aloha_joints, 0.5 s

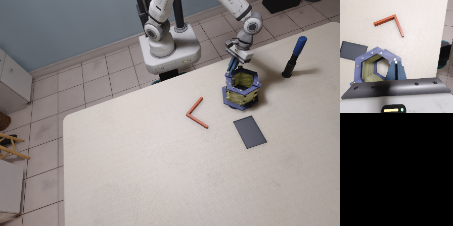R joints -45 24 107 -24 63 129, 443 267 161, 13 -38 -91, -94 -33 1, 6. Torso joints 419. Base. Camera 1062 -42 937, -53 -2 -85, 23 96 -17
[-0.784, 0.419, 1.865, -0.422, 1.097, 2.257, 0.06, 0.419, 0.000, 0.000, 0.000]

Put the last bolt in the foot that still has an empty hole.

[-0.787, 0.422, 1.868, -0.421, 1.092, 2.261, 0.00, 0.419, 0.000, 0.000, 0.000]
